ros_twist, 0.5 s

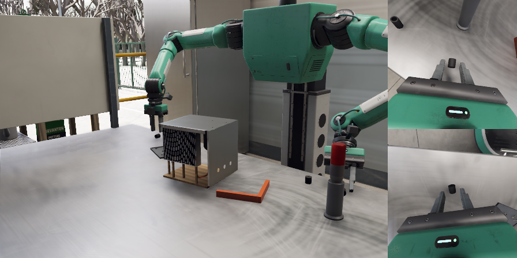R 399 -476 45, -1 0 -100, -25 97 1, 38. L 394 437 22, 63 31 -71, 44 -90 0, 38. Camera 1343 864 438, -64 -73 -24, -75 67 -3

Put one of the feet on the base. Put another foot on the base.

right_twist: {linear: {x: 0.007, y: 0.004, z: -0.002}, angular: {x: -0.17, y: 0.66, z: -0.04}}
right_gripper: {position: 0.038}
left_twist: {linear: {x: 0.000, y: 0.001, z: -0.003}, angular: {x: 0.02, y: 0.00, z: 0.00}}
left_gripper: {position: 0.038}
